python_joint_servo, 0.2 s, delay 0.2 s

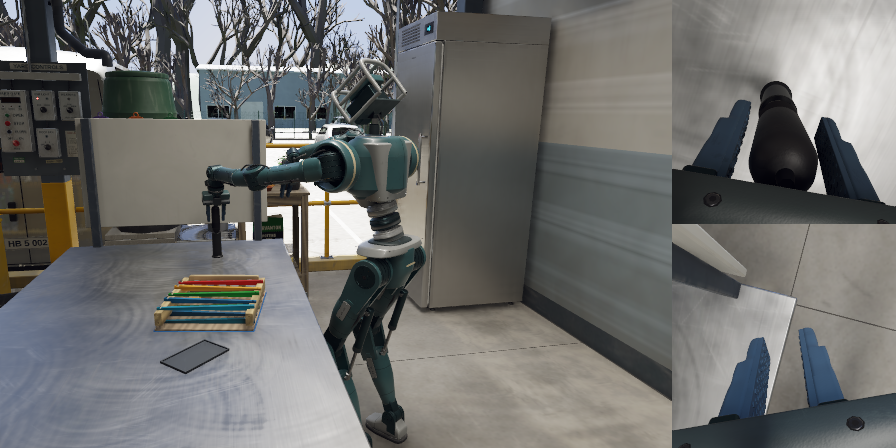R joints 104 21 -119 71 -90 63 65, 637 -156 992, 36 -10 -93, -22 -97 1, 24. L joints 78 15 -67 30 -108 76 -18, 688 219 931, 21 -12 -97, -50 -87 0, 50. Torso joints 427. Base. Camera -985 1532 1387, 60 -77 -22, -79 -61 1
right.servo_j([1.817, 0.362, -2.069, 1.237, -1.574, 1.097, 1.127])
right.gripper.move(0.024)
left.servo_j([1.356, 0.265, -1.171, 0.526, -1.893, 1.327, -0.311])
left.gripper.move(0.050)
torso.move(0.427)
base.move(0.000, 0.000, 0.000)

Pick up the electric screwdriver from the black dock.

left.servo_j([1.356, 0.266, -1.171, 0.528, -1.893, 1.327, -0.310])
left.gripper.move(0.010)
